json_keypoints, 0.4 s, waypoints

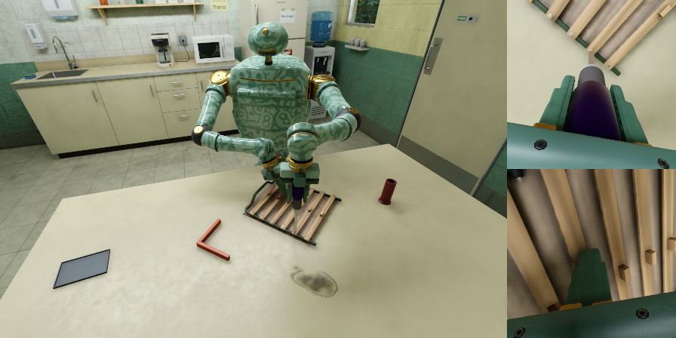R 427 144 35, 16 48 -86, 28 82 50, 0. L 635 216 183, 0 1 -100, -17 99 1, 36. Base. Camera 1240 258 692, -80 -24 -55, -27 96 -3
{"right": {"points": [407.2, 86.2, 138.2, 423.9, 135.4, 29.6, 429.4, 151.7, 39.7]}, "left": {"points": [635.6, 214.6, 302.6, 630.7, 243.2, 182.8, 640.0, 188.0, 182.4]}, "base": [0.0, 0.0, 0.000]}

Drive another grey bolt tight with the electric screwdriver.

{"right": {"points": [407.3, 87.2, 132.3, 423.4, 135.6, 23.2, 429.0, 152.0, 33.2]}, "left": {"points": [635.3, 214.6, 300.3, 631.0, 238.1, 180.5, 638.5, 192.9, 180.1]}, "base": [-0.1, 0.2, 0.000]}
